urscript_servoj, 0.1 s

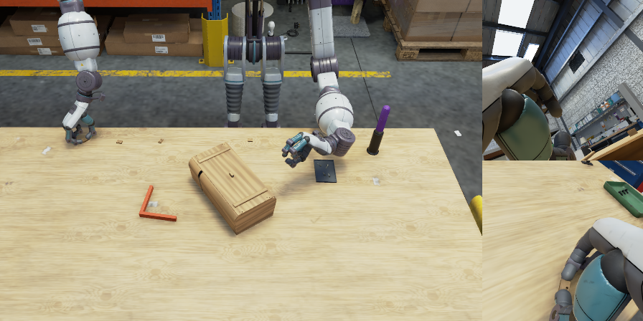R joints 68 89 -117 98 3 -29 137, 392 -703 0, 15 15 -98, 62 -78 -2, 6, tips 25 39 133, 27 75 135, 9 55 81. L joints 14 11 -1 86 119 -56 -99, 657 87 170, 53 -78 -35, -19 29 -94, 13, tips 24 -35 133, 26 -81 135, 8 -55 93. Torso joints 566. Base. Camera 1673 -76 1260, -68 1 -73, 1 100 1
servoj([1.1802, 1.5598, -2.0422, 1.7146, 0.0554, -0.5140, 2.3863]) # right
rq_move(241) # right
set_thumb([0.025, 0.039, 0.133]) # right
set_index([0.027, 0.075, 0.135]) # right
set_middle([0.009, 0.055, 0.081]) # right
servoj([0.2392, 0.1887, -0.0187, 1.5083, 2.0838, -0.9833, -1.7209]) # left
rq_move(228) # left
set_thumb([0.024, -0.035, 0.133]) # left
set_index([0.026, -0.081, 0.135]) # left
set_middle([0.008, -0.055, 0.093]) # left
set_torso([0.566])
set_base([0.000, 0.000, 0.0000])

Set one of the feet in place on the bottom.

servoj([1.1893, 1.5874, -2.0243, 1.7426, 0.0946, -0.5208, 2.3317]) # right
rq_move(255) # right
set_thumb([0.025, 0.041, 0.133]) # right
set_index([0.027, 0.072, 0.133]) # right
servoj([0.2493, 0.2264, -0.0537, 1.5353, 2.0360, -0.9631, -1.6709]) # left
rq_move(229) # left
set_index([0.025, -0.081, 0.135]) # left
set_middle([0.008, -0.054, 0.093]) # left
